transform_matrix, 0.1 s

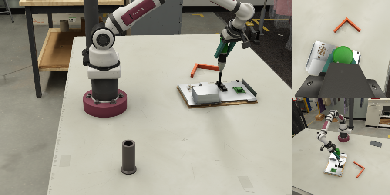R 483 116 921, -13 49 -86, 97 25 0, 33. Camera 1 -1324 1496, 11 88 -47, 99 -11 2
matrix: -0.216 0.968 -0.125 0.483 0.837 0.250 0.487 0.116 0.503 0.000 -0.865 0.921; gripper: 0.033

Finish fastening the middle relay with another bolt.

matrix: -0.216 0.968 -0.125 0.484 0.837 0.249 0.487 0.116 0.503 0.000 -0.864 0.918; gripper: 0.024
